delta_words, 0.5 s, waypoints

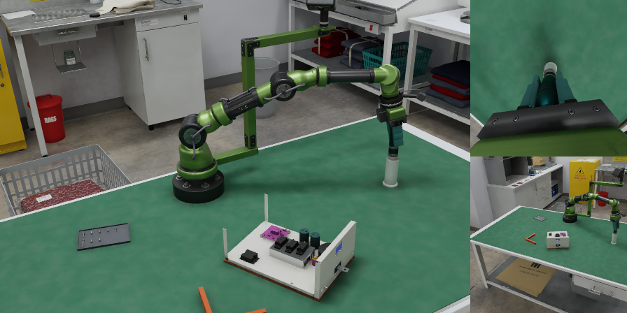R 474 742 1514, 20 98 2, 10 0 -99, 31. Camera 905, -2 46 89, 100 4 0

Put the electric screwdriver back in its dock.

R left 1 tipaway 0 open 18
